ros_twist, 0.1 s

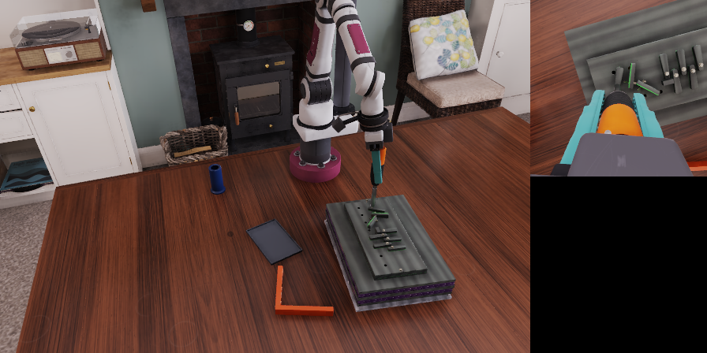R 347 40 964, 8 15 -98, 89 -45 0, 30. Camera 1127 -416 1604, -79 17 -59, 25 97 -5

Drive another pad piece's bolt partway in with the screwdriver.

twist: {linear: {x: 0.000, y: 0.000, z: -0.010}, angular: {x: 0.00, y: 0.00, z: 0.00}}
gripper: {position: 0.000}
